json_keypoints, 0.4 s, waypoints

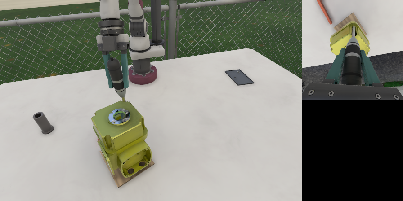R 435 -138 270, 36 -6 -93, 32 95 6, 35. Camera 866 -125 561, -74 15 -65, 22 97 -4
{"arm": {"points": [391.5, -130.3, 381.3, 425.7, -163.6, 267.8, 443.4, -111.5, 271.2]}}

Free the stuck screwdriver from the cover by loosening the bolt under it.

{"arm": {"points": [386.5, -135.2, 383.5, 424.5, -162.3, 270.6, 438.9, -119.1, 274.4]}}
